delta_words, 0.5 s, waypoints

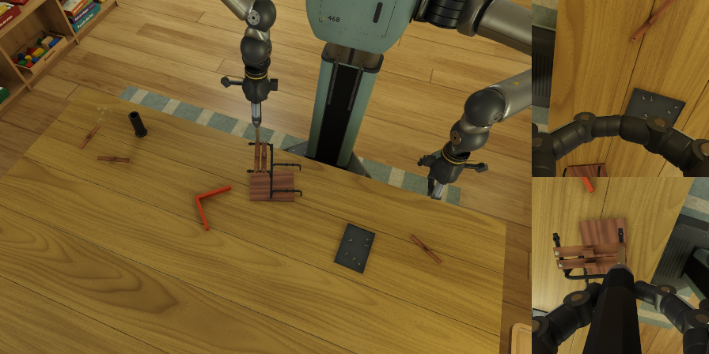R -26 824 740, -1 100 -2, 2 2 100, 21, tips 0 -22 144, 23 78 145, 0 17 145, -23 78 145. L 455 879 522, 0 100 0, -20 0 -98, 0, tips 0 7 128, 23 -81 144, 0 -4 130, -23 -80 144. Base. Camera 1143, 0 85 53, 100 0 0

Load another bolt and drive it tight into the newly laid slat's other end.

R left 1 up 1 away 1 tipaway 0 close 15t500519493i500501499m500471485r500500500 L right 0t500499499i500500500m500504497r500499500 B500500500
